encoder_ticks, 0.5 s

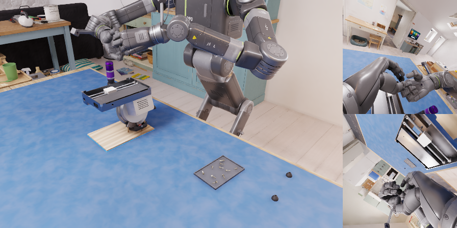R joints 63 37 -65 93 127 -40 117, 505 33 372, 6 91 41, 9 41 -91, 19, tips 17 23 107, 17 70 108, 6 44 74, -10 40 66, -21 39 60. L joints 56 43 -50 108 74 -38 68, 510 30 370, -6 -90 -43, -99 9 -5, 12, tips 15 -31 124, 24 -59 125, 7 -58 125, -10 -43 57, -22 -41 52. Torso joints 345. Base. Camera 1058 834 621, -62 -62 -49, -71 70 0
2770,2464,1306,3109,3494,1596,3380,19,17,23,107,17,70,108,6,44,74,-10,40,66,-21,39,60,2691,2540,1478,3271,2892,1612,2817,12,15,-31,124,24,-59,125,7,-58,125,-10,-43,57,-22,-41,52,345,0,0,2048

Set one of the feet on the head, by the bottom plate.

2739,2501,1333,3112,3510,1560,3329,19,17,23,107,17,70,108,6,44,74,-10,40,66,-21,39,59,2700,2559,1481,3266,2946,1600,2747,0,15,-40,122,24,-56,124,6,-52,123,-11,-42,57,-21,-41,52,345,0,0,2048
